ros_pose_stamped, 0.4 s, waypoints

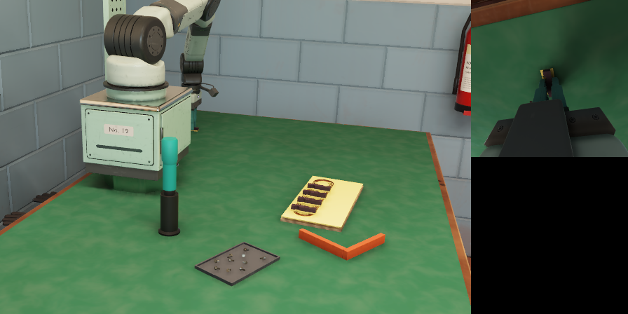R -36 540 15, 0 0 -100, -1 100 0, 13. Camera 577 -1385 552, -21 93 -31, 97 24 4
pose: {position: {x: -0.0360, y: 0.5402, z: 0.0152}, orientation: {x: -0.004, y: 1.000, z: 0.001, w: 0.002}}
gripper: {position: 0.0126}

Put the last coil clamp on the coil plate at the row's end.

pose: {position: {x: -0.0129, y: 0.5213, z: 0.0404}, orientation: {x: -0.004, y: 1.000, z: 0.000, w: 0.002}}
gripper: {position: 0.0084}
